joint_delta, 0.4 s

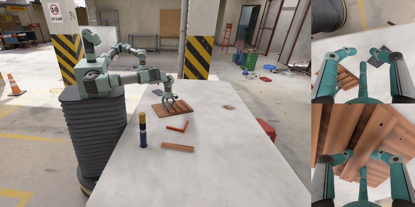R joints 95 1 -121 64 -93 75 31, 573 9 28, 1 0 -100, -99 -10 -1, 45, tips 0 -34 146, 25 15 146, -25 15 146. L joints 125 62 -126 118 -107 94 111, 414 341 170, 0 0 -100, 0 100 0, 36, tips 0 26 147, 22 -13 146, -22 -13 147. Torso joints 296. Base. Camera 228 -1167 702, 18 87 -47, 98 -20 0

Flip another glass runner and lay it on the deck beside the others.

R495506501509496484515485t500506498i501496499m500497500 L500500500500500499500501t500499500i499500500m500500500 B500500500
